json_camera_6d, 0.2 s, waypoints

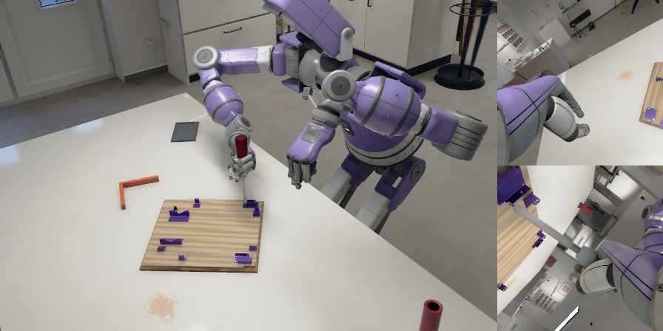R -57 26 1454, -57 50 -65, 82 30 -49, 0, tips 35 64 102, 20 40 65, 6 40 65, -10 38 58. L 121 34 1153, 6 84 55, 68 -43 59, 5, tips 15 -32 124, 15 -62 125, 7 -44 74, -10 -41 66. Base. Camera 983, -6 -84 -55
{"right": {"position": [-0.057, 0.026, 1.454], "rotation": [0.043, 0.812, 0.581, 0.820, 0.304, -0.485], "gripper": 0.000, "thumb": [0.035, 0.064, 0.102], "index": [0.020, 0.040, 0.065], "middle": [0.006, 0.040, 0.065], "ring": [-0.010, 0.038, 0.058]}, "left": {"position": [0.121, 0.034, 1.153], "rotation": [-0.733, -0.337, 0.591, 0.677, -0.433, 0.594], "gripper": 0.005, "thumb": [0.015, -0.032, 0.124], "index": [0.015, -0.062, 0.125], "middle": [0.007, -0.044, 0.074], "ring": [-0.010, -0.041, 0.066]}, "base": [0.000, 0.000, 0.000]}

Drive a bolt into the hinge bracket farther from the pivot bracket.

{"right": {"position": [-0.059, 0.027, 1.455], "rotation": [0.047, 0.810, 0.585, 0.820, 0.303, -0.485], "gripper": 0.000, "thumb": [0.034, 0.064, 0.102], "index": [0.021, 0.046, 0.058], "middle": [0.005, 0.048, 0.060], "ring": [-0.011, 0.042, 0.054]}, "left": {"position": [0.121, 0.034, 1.153], "rotation": [-0.733, -0.336, 0.591, 0.677, -0.433, 0.594], "gripper": 0.005, "thumb": [0.015, -0.032, 0.124], "index": [0.015, -0.062, 0.125], "middle": [0.007, -0.044, 0.074], "ring": [-0.010, -0.041, 0.066]}, "base": [0.000, 0.000, 0.000]}
